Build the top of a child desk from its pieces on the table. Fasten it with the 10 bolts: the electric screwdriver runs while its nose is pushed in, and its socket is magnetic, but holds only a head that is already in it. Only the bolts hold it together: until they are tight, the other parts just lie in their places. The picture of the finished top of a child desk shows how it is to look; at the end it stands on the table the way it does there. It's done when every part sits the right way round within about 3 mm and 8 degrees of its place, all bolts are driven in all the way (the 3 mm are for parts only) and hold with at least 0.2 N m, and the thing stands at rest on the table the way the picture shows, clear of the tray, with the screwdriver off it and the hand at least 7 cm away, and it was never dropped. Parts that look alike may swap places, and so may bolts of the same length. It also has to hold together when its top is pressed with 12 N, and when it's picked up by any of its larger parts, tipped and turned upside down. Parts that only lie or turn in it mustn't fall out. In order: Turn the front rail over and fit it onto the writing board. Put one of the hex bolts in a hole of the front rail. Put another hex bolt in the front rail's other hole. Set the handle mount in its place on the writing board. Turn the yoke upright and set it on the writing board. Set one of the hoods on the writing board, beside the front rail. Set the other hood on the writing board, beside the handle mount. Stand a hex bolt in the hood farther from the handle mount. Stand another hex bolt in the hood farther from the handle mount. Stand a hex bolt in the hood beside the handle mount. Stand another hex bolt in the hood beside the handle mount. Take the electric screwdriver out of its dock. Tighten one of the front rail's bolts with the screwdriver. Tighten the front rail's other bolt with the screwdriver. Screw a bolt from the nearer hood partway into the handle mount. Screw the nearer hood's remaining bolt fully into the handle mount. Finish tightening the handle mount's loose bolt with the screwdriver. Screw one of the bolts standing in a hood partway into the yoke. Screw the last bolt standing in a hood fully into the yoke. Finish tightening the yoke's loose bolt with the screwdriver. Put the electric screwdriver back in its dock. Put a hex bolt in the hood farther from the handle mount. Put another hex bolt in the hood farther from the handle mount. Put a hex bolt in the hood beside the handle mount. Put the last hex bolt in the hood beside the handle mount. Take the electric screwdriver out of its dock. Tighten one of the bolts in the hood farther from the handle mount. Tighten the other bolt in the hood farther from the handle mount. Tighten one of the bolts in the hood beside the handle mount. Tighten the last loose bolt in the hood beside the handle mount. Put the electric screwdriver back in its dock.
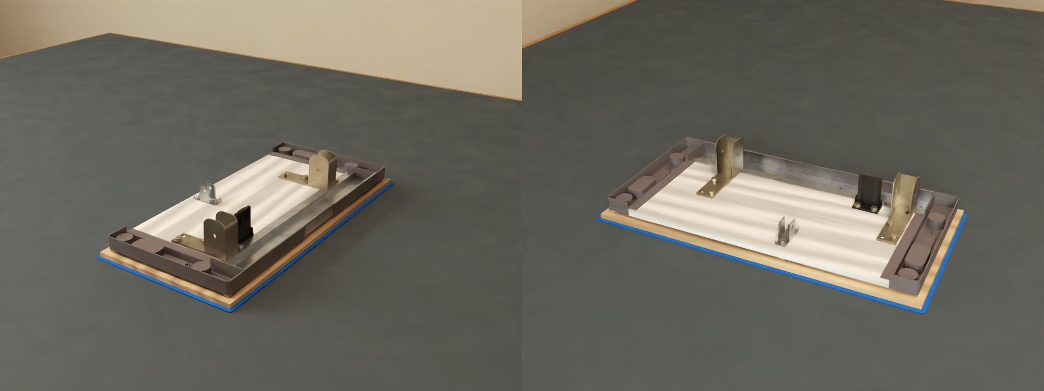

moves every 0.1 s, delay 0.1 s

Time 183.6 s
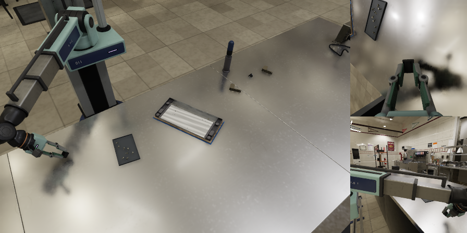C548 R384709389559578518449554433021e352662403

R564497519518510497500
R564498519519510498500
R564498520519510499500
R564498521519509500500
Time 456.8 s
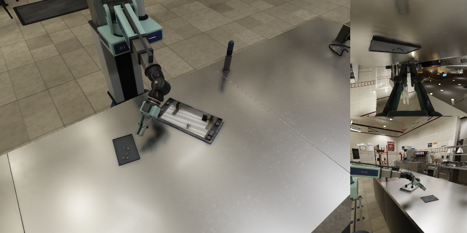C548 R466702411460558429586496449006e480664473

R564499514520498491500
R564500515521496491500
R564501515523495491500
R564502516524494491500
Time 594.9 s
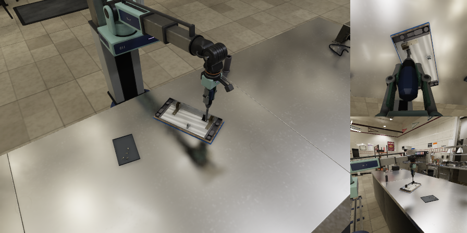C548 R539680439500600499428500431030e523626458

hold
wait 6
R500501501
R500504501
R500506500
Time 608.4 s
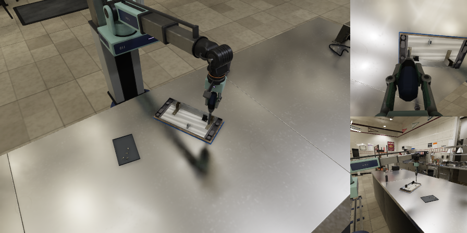C548 R540674426500600499409500541030e525620446

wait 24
R500500500
R500503499
R500507499
R500510499
R499512499
R499512500
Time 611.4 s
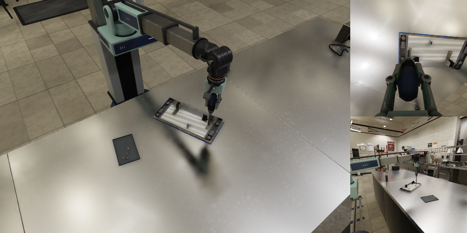C548 R540676425500600499409500541030e525623446

R500510500
R500505500
hold
hold
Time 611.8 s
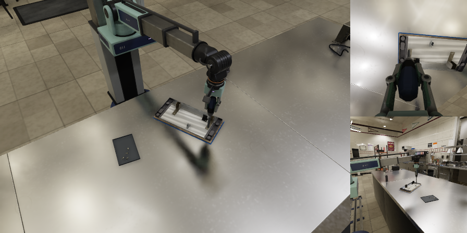C548 R540680425500600499409500541030e525626446

hold
hold
hold
hold
hold
R501499500
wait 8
R500500501
R500502501
R500503501
hold
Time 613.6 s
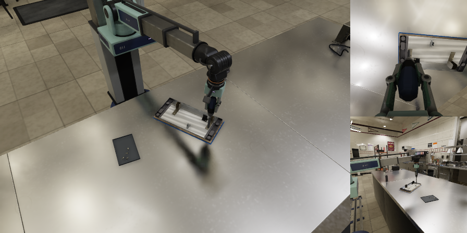C548 R541680426500600499409500541030e526626446

R500501501499494500500
R500500501500486499500
R500500501500479500500
R500500500501476500500
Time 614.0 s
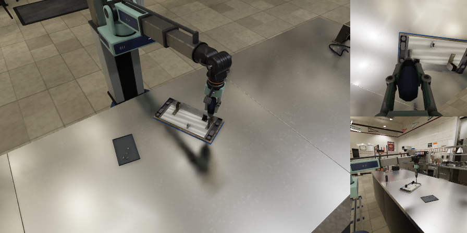C548 R540681426500600498404501529030e525627447

R500500500500475500500
R500500500500475500500
R500499501500475499500
R500499500500475500500
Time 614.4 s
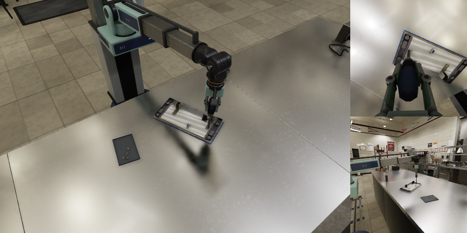C548 R540681426500600499400500504030e525627447

R500499500501475500500
R500499500501475500500
R500499500500475499500
R500499501500475499500
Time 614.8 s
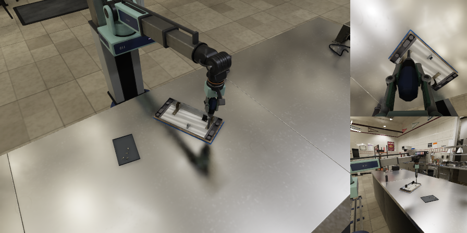C548 R540681426500600499404500471030e525627446

R500499501500475499500
R500499500500475500500
R500499500500475500500
R500499500500475500500
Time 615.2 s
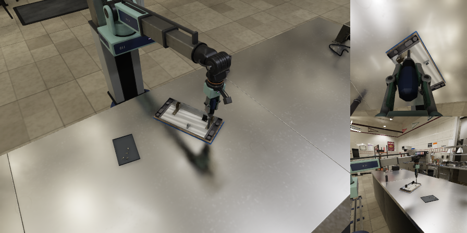C548 R540681426500600499415500448030e525627446

R500499500500481500500
hold
hold
R500499500500499499500
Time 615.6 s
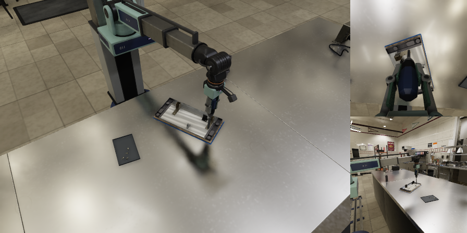C548 R540681426500600499427500431030e525627446

hold
hold
hold
hold
R500497500
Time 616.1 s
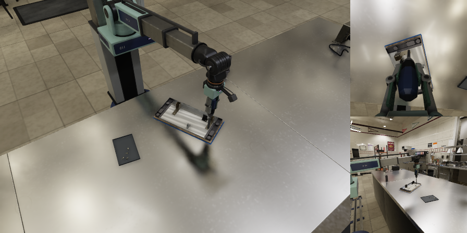C548 R540681426500600499427500431030e525627446

R500493501
R500492501
hold
hold
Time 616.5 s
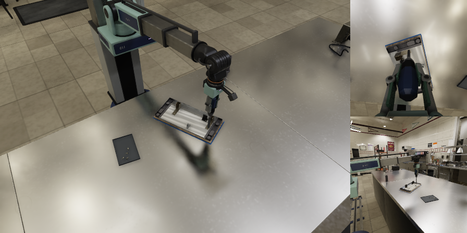C548 R540679426501600499427500431030e525625446

R500498499
hold
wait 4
R500498501
R500495501
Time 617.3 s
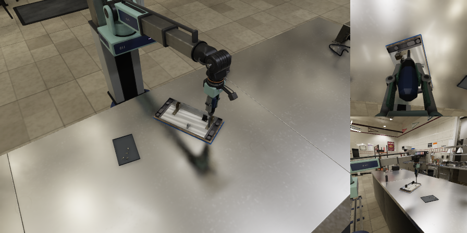C548 R540679426501600499427500431030e525625446

R500491500
R500486500
R500485500
R500486500
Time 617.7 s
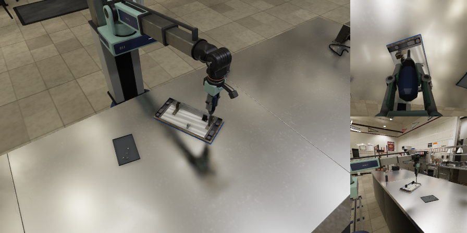C548 R540675426501600499427500431030e525622446

R500491500
R500495500
hold
hold
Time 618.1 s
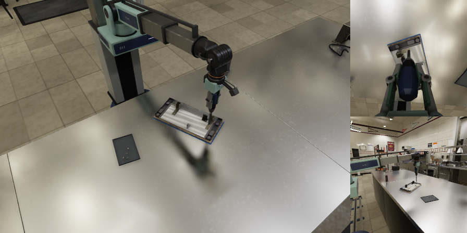C548 R540673426501600499427500431030e525620446

hold
hold
hold
hold
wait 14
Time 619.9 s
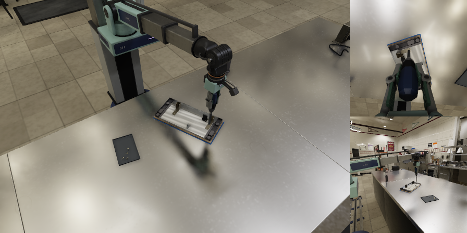C548 R540673426501600499427500431030e525620446

hold
hold
hold
hold
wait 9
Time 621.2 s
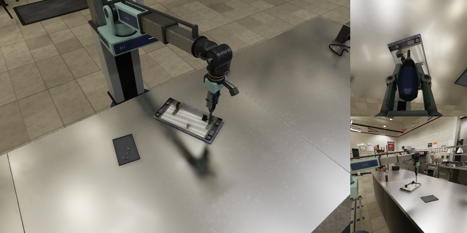C548 R540673426501600499427500431030e525620446

hold
hold
hold
hold
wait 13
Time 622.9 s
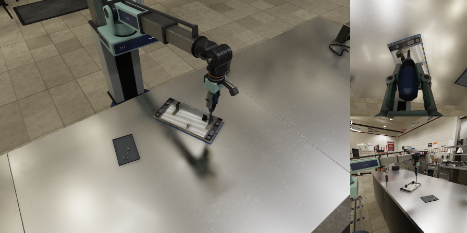C548 R540673426501600499427500431030e525620446

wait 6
R498498503500500501500
R497498506
R494497513
R492497518
R490496524
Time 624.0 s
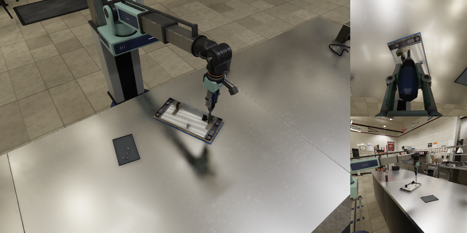C548 R539673429500600499427500431030e524620450

R489496527
R490497526
R491499522
R494500515
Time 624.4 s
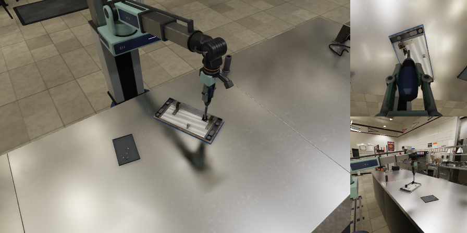C548 R535672438500600499427500431030e520619458

R496501509
hold
hold
hold
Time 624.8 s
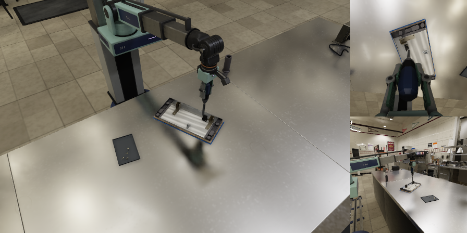C548 R534673440500600499427500431030e519620460

hold
hold
hold
hold
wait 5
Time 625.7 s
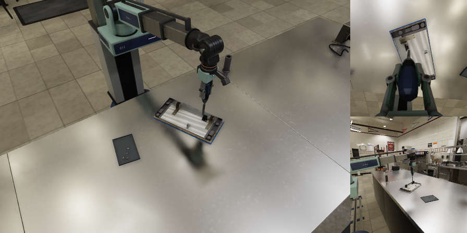C548 R534673440500600499427500431030e519620460

hold
hold
hold
hold
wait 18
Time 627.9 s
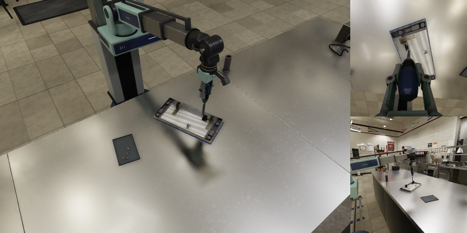C548 R534673440500600499427500431030e519620460

hold
hold
hold
hold
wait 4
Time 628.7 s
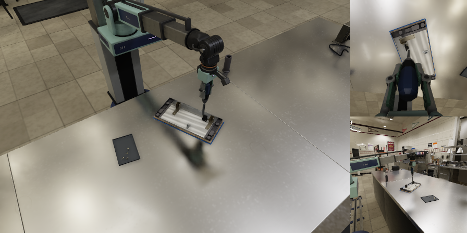C548 R534673440500600499427500431030e519620460

hold
hold
hold
hold
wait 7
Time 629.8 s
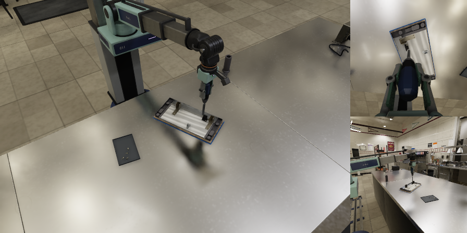C548 R534673440500600499427500431030e519620460

hold
hold
hold
hold
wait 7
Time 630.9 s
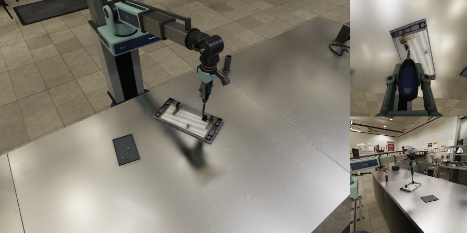C548 R534673440500600499427500431030e519620460

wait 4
R500501501
R501506501
R501511502
R501513501
R500512501
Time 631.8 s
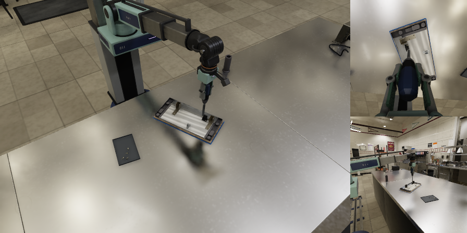C548 R535675440500600499427500431030e519622460

R500510500
R500508500
R501505501
hold
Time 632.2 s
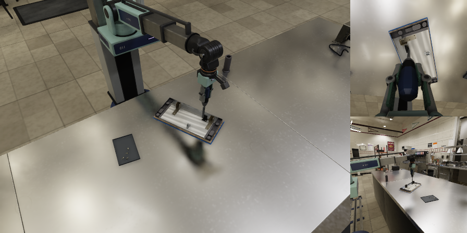C548 R535679441500600499427500431030e519625460

R501501501
R500500500
hold
hold
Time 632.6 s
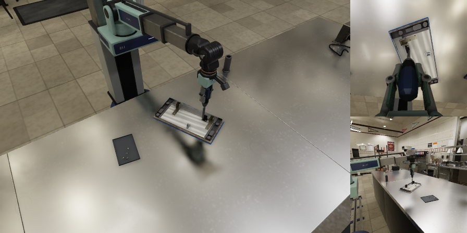C548 R535680441500600499427500431030e519626461

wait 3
R500500500
R500502500
R500505500
R500506500
R500505500
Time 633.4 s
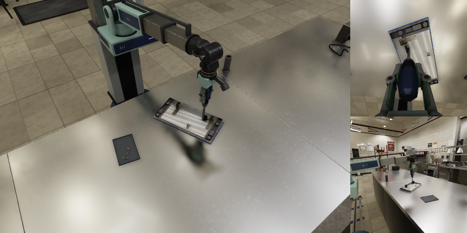C548 R535681441500600499427500431030e519627460

hold
R500499500
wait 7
R499500500
hold
hold
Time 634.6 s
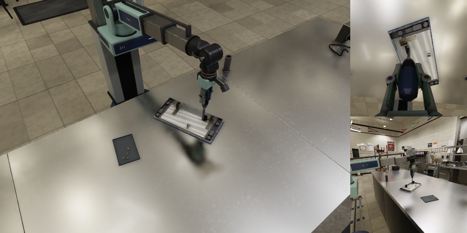C548 R535681441500600499427500431030e519627460

R499500500
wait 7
R500501500
R500502500
R501504500
R500505500
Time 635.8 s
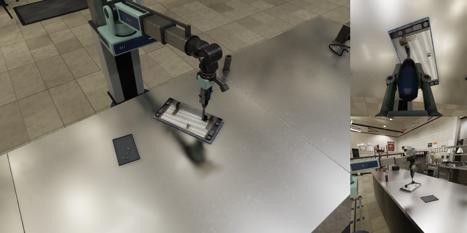C548 R535682441501600499427500431030e519627461

R500505500
hold
R500504500
hold
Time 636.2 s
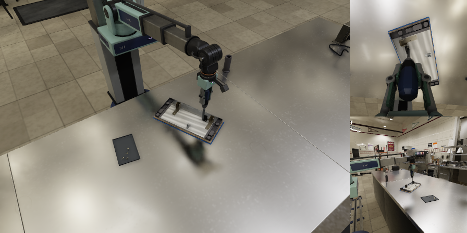C548 R535682441501600499427500431030e519628461

hold
hold
hold
hold
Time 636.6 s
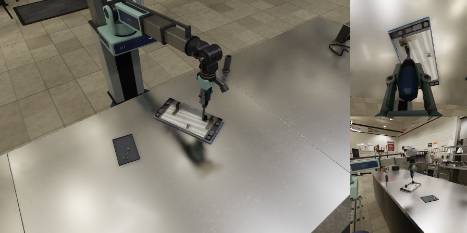C548 R535682441501600499427500431030e519628461

hold
hold
hold
hold
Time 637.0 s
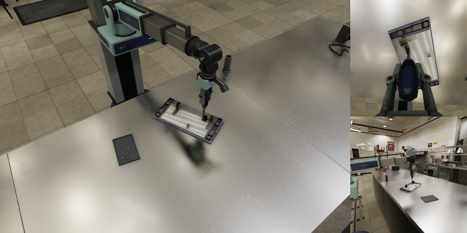C548 R535682441501600499427500431030e519628461

hold
R500504500
hold
hold
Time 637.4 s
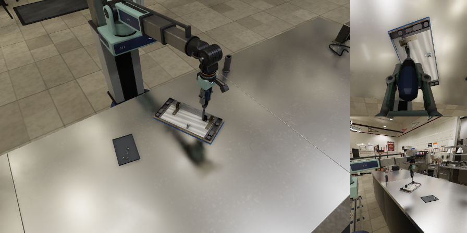C548 R535682441501600499427500431030e519628461

R500502500
R500501500
R500499500
R500499500
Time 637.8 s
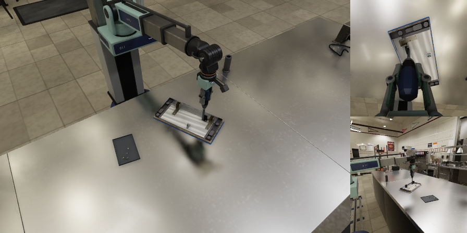C548 R535682441501600499427500431030e519628461

hold
R500500500
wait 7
R500501500
R500503500
R500506500
R500507500
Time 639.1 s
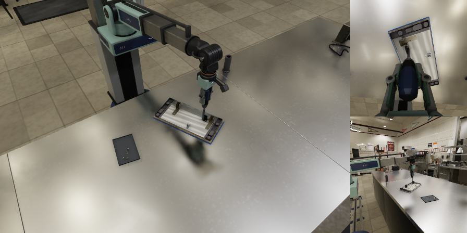C548 R535682441500600499427500431030e519628461

R500507500
R500506500
hold
hold
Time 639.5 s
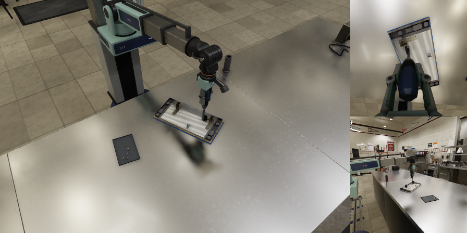C548 R535683441500600499427500431030e519629461

R500505500
hold
hold
R500505499
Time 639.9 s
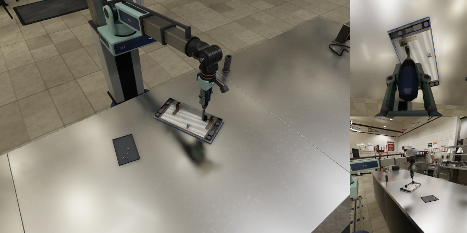C548 R535683441500600499427500431030e519629461

hold
hold
R500505500
hold
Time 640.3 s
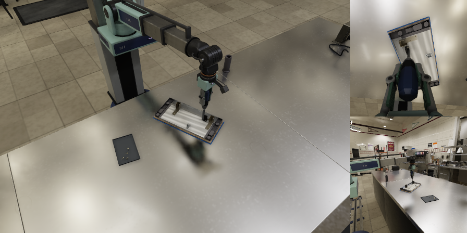C548 R535683441500600499427500431030e519629460

R500505500
hold
hold
R500505500
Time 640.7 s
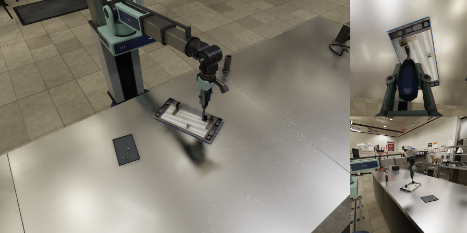C548 R535683441500600499427500431030e519629460

hold
R500505500
hold
hold
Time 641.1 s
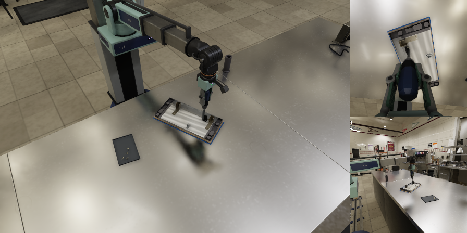C548 R535683441500600499428500431030e519629460

hold
R500502500
R500500500
R500498500
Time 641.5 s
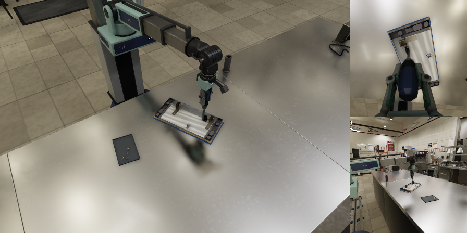C548 R535683441500600499427500431030e519629461

R500498500
hold
hold
hold
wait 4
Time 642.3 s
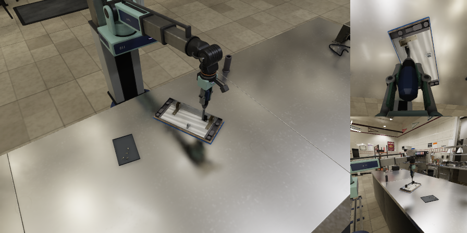C548 R535682441500600499427500431030e519628461

hold
hold
hold
hold
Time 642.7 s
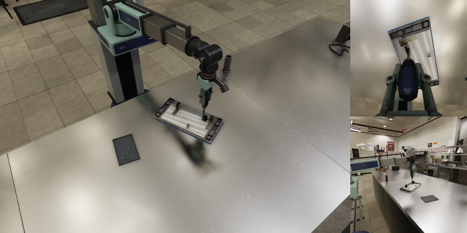C548 R535682441500600499427500431030e519628461

hold
hold
hold
hold
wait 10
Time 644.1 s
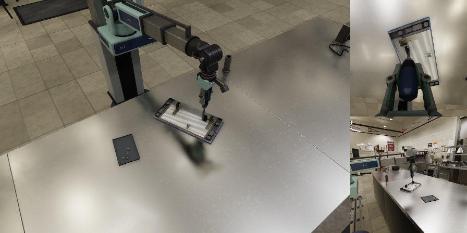C548 R535682441500600499427500431030e519628461

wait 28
R500500500
R500499500
R500496500
R500493500
R501488498
